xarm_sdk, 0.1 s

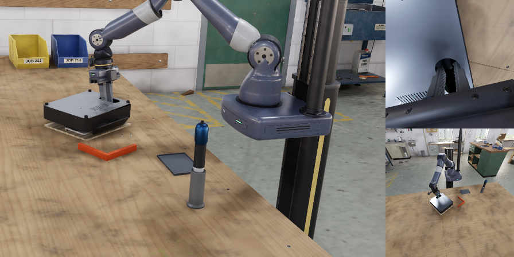R 532 -267 78, -9 13 -99, -83 -56 0, 19. Base. Camera 997 1579 664, -38 -86 -33, -92 38 8
arm.set_servo_cartesian([532.2, -266.7, 78.3, -179.9, 9.3, -55.8])
arm.set_gripper_position(146)
base.move(0.0, 0.0, 0.0)

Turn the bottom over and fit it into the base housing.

arm.set_servo_cartesian([532.6, -265.1, 74.5, -178.8, 9.5, -55.6])
arm.set_gripper_position(277)
